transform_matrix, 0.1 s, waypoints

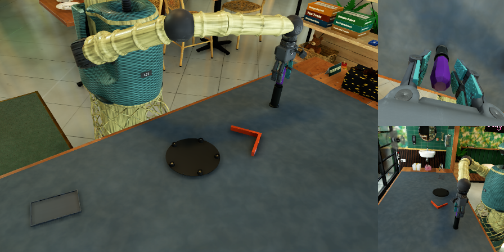R 643 454 160, 0 1 -100, 9 -100 -1, 54. Camera 1401 -633 830, -63 48 -61, 58 81 3
matrix: 0.996 0.088 0.004 0.643 0.088 -0.996 0.013 0.454 0.005 -0.012 -1.000 0.160; gripper: 0.054

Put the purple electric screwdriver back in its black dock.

matrix: 0.996 0.087 0.005 0.643 0.087 -0.996 0.013 0.454 0.006 -0.012 -1.000 0.193; gripper: 0.055
